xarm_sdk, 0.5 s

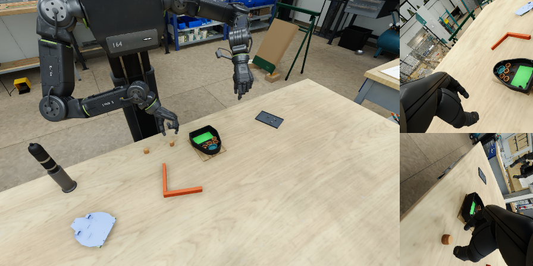R 380 9 64, 34 -15 -93, 24 97 -7, 21, tips 12 16 105, 13 63 105, 5 37 62, -8 34 55, -18 33 50. L 432 291 182, -1 0 -100, -94 34 1, 18, tips 13 -18 104, 12 -61 105, 5 -37 62, -8 -34 56, -18 -33 50. Base. Camera 943 -160 617, -63 34 -70, 49 87 -1
right.set_servo_cartesian([380.5, 8.8, 64.5, -175.8, 21.5, 167.8])
right.set_gripper_position(224)
right.move_thumb(12.4, 15.8, 104.5)
right.move_index(12.7, 62.8, 105.4)
right.move_middle(5.4, 36.5, 62.1)
right.move_ring(-8.0, 33.7, 55.3)
right.move_little(-17.7, 32.9, 49.8)
left.set_servo_cartesian([432.1, 291.4, 181.9, 179.6, 0.1, -109.8])
left.set_gripper_position(193)
left.move_thumb(12.9, -18.0, 104.5)
left.move_index(12.3, -61.0, 105.4)
left.move_middle(5.2, -36.8, 62.4)
left.move_ring(-7.9, -33.6, 55.6)
left.move_little(-18.1, -32.9, 50.0)
base.move(0.0, 0.0, 0.0)

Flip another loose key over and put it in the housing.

right.set_servo_cartesian([389.3, 13.6, 58.7, -173.8, 7.7, 185.0])
right.set_gripper_position(222)
right.move_thumb(12.5, 15.9, 104.5)
right.move_index(13.0, 62.8, 105.4)
right.move_middle(5.4, 36.4, 61.5)
right.move_ring(-8.1, 33.1, 54.5)
right.move_little(-17.5, 32.4, 49.6)
left.set_servo_cartesian([431.8, 291.5, 182.0, 179.6, 0.1, -109.8])
left.set_gripper_position(187)
left.move_thumb(13.1, -18.0, 104.5)
left.move_index(12.1, -60.8, 105.4)
left.move_middle(5.1, -36.3, 61.9)
left.move_ring(-7.9, -33.6, 55.7)
left.move_little(-18.0, -33.0, 50.1)
base.move(0.0, -0.2, 0.0)
